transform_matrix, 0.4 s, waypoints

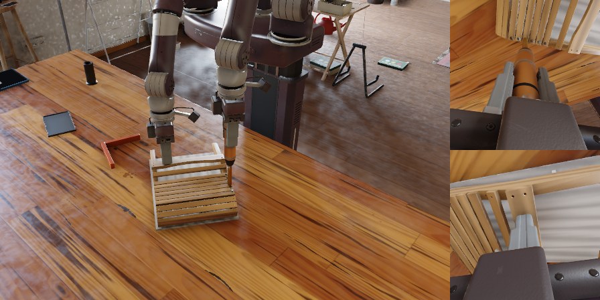R 476 83 93, 9 12 -99, -60 -79 -15, 0. L 418 272 225, 0 -1 -100, -60 -80 0, 30. Base. Camera 1099 860 825, -61 -54 -58, -67 75 0
right matrix: 0.797 -0.597 0.091 0.476 -0.604 -0.788 0.119 0.083 0.001 -0.150 -0.989 0.093; gripper: 0.000
left matrix: 0.800 -0.600 0.004 0.418 -0.600 -0.800 -0.007 0.272 0.008 0.004 -1.000 0.225; gripper: 0.030
base: 0.000 0.000 0.000

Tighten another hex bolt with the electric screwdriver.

right matrix: 0.797 -0.597 0.089 0.475 -0.603 -0.789 0.118 0.082 0.000 -0.148 -0.989 0.090
left matrix: 0.800 -0.601 0.011 0.419 -0.600 -0.800 -0.010 0.272 0.014 0.001 -1.000 0.222; gripper: 0.019
